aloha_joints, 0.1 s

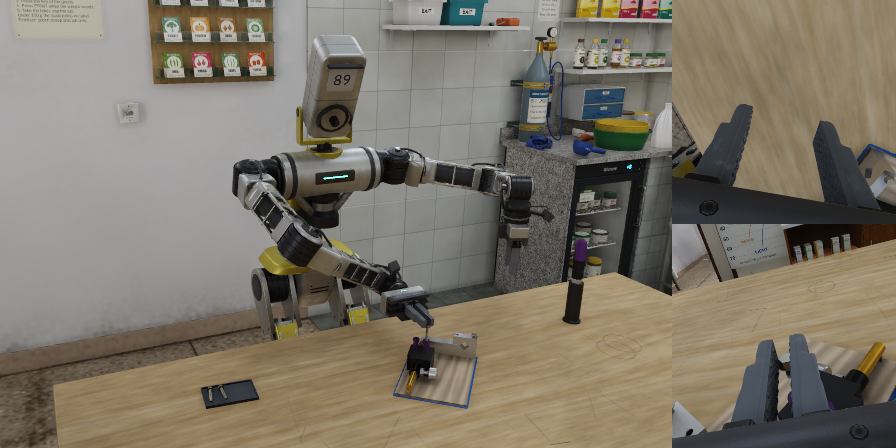R joints 73 -1 -121 91 -8 -98 -60, 507 43 116, 99 -2 -11, -3 -100 0, 10. L joints 70 64 -62 98 -97 102 -89, 439 350 182, -2 1 -100, 85 -52 -2, 46. Torso joints 386. Base. Camera 1633 -760 779, -85 43 -30, 45 90 1
[1.226, 1.113, -1.086, 1.718, -1.693, 1.780, -1.560, 0.42, 1.277, -0.015, -2.107, 1.588, -0.140, -1.712, -1.040, 0.09, 0.386, 0.000, 0.000, 0.000]

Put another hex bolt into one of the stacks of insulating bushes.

[1.226, 1.113, -1.086, 1.719, -1.693, 1.779, -1.560, 0.42, 1.267, -0.022, -2.112, 1.571, -0.147, -1.708, -1.034, 0.00, 0.386, 0.000, 0.000, 0.000]
